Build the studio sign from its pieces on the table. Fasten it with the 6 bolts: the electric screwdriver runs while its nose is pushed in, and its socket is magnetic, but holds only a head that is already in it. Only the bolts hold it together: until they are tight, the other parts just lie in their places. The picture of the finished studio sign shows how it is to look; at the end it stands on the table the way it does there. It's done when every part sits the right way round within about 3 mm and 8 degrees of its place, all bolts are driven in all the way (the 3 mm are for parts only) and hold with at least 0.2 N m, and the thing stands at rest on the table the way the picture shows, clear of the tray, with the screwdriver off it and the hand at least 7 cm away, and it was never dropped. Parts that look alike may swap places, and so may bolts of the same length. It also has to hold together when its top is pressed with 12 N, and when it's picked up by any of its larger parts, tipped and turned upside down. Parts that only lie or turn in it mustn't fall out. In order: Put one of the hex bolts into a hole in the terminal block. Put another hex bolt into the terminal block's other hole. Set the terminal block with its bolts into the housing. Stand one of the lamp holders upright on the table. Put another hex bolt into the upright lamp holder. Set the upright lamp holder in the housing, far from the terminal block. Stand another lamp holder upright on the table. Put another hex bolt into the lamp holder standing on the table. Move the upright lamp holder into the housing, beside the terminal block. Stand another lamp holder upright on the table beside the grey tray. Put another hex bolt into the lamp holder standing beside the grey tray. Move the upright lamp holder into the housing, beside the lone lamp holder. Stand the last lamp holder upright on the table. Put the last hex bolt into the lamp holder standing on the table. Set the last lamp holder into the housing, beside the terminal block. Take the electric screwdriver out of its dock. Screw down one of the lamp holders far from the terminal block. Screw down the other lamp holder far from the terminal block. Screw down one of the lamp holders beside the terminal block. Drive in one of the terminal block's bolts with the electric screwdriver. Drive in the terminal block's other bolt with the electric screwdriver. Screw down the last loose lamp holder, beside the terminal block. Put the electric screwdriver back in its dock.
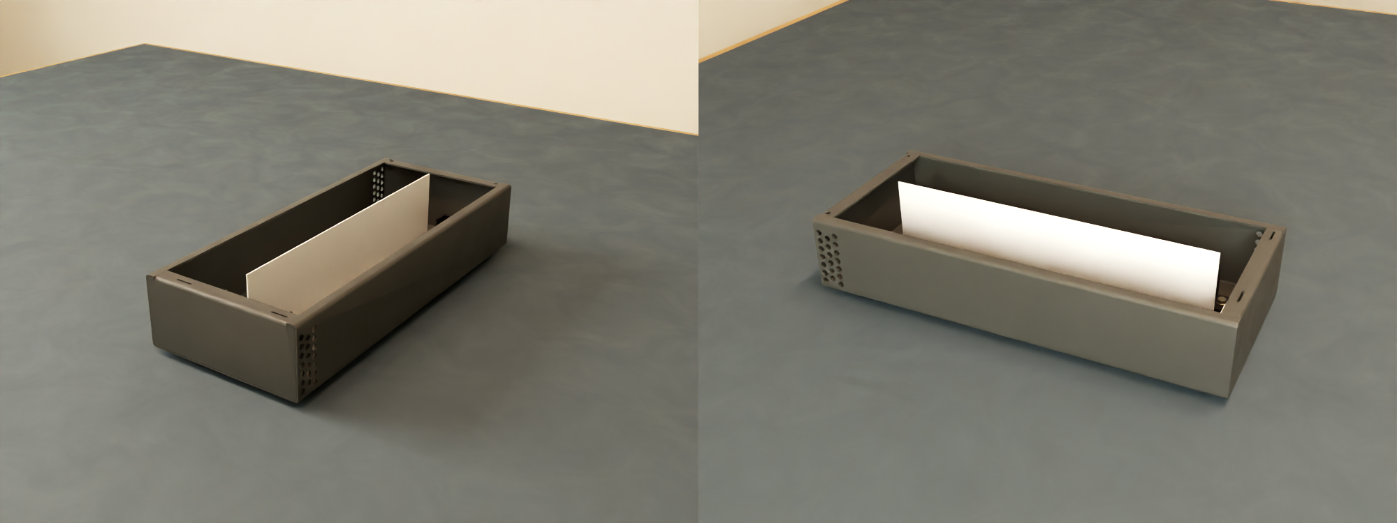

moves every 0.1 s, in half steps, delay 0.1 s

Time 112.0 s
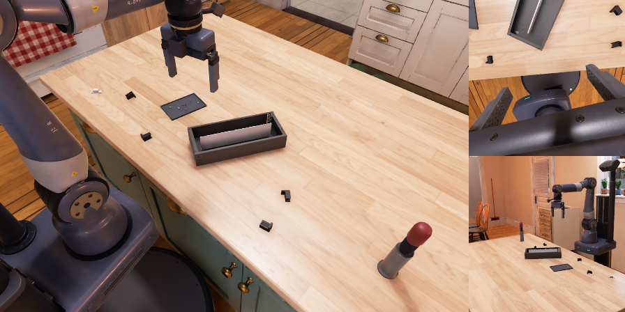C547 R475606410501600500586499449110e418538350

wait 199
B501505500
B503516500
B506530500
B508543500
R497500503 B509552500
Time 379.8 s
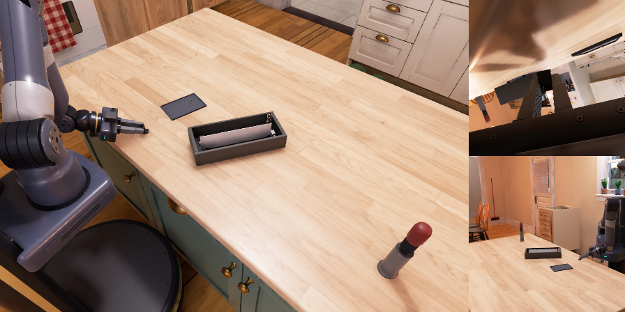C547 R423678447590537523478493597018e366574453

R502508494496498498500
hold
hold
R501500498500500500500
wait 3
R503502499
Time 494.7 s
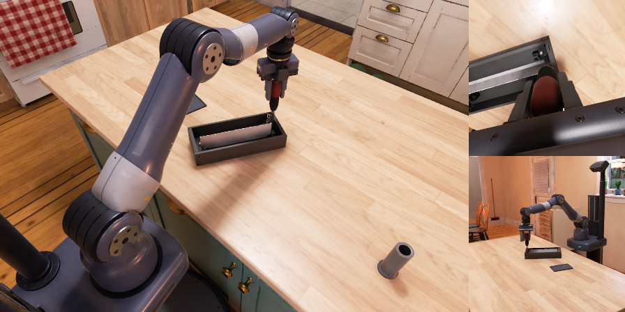C547 R530647452502600499596499529034e481571386

R501496498
hold
hold
hold
R498496499
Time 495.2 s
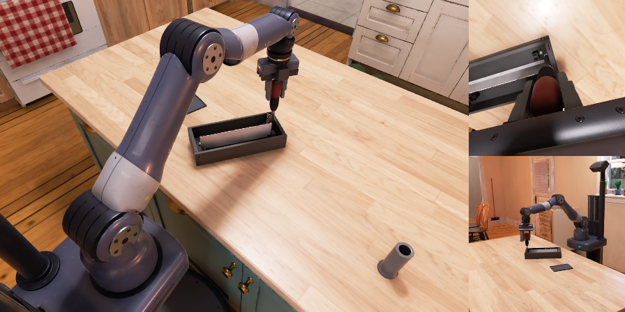C547 R531647452502600499596499529034e481571386

hold
R498498499
R499504497
R499508497
R499512497
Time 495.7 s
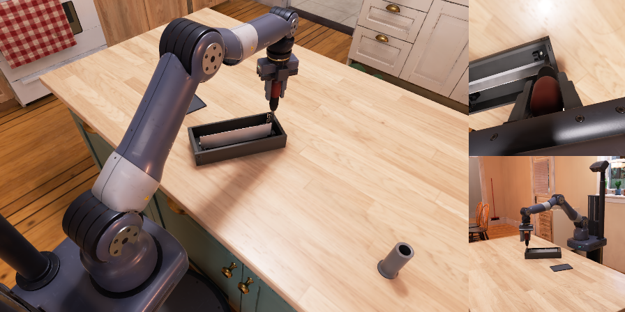C547 R530647452502600499596498529034e481571386

R499512497
R499510497
R499510497
hold
R501510498
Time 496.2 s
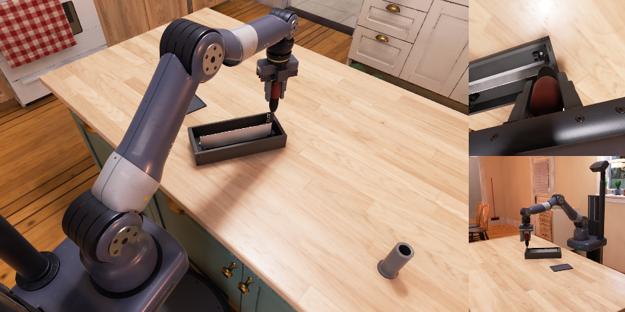C547 R530648452502600499596499529034e481571386

hold
hold
hold
hold
hold
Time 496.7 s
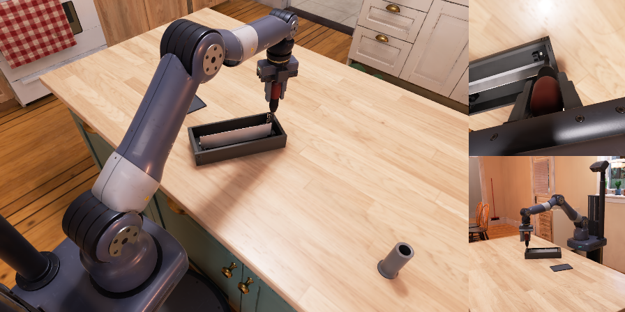C547 R530648452502600499596499529034e481572386

R499508497
R499510497
R499510497
hold
R499510497
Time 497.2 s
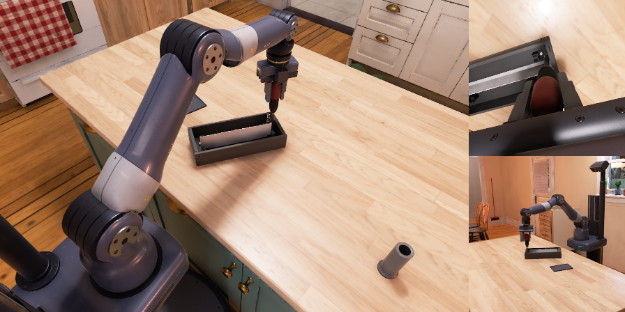C547 R530649452502600499596499529034e481571386

R501512498
hold
hold
R499510497
hold
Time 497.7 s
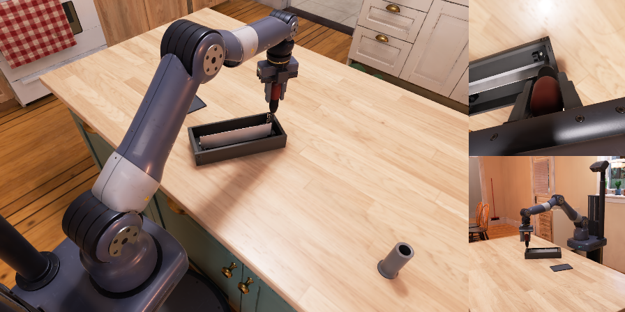C547 R530649452502600499596499529034e481572386

R499512497
hold
hold
hold
hold
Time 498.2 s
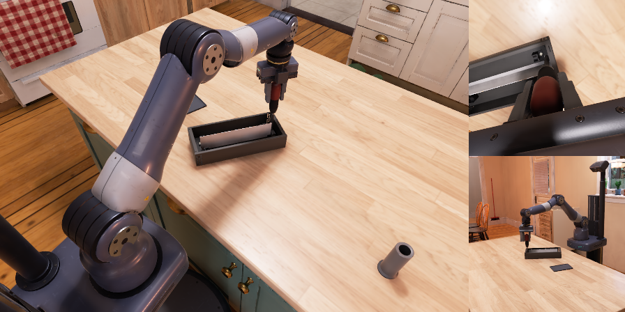C547 R530649452502600499596499529034e481572386

R501512498
hold
hold
R499512497
hold
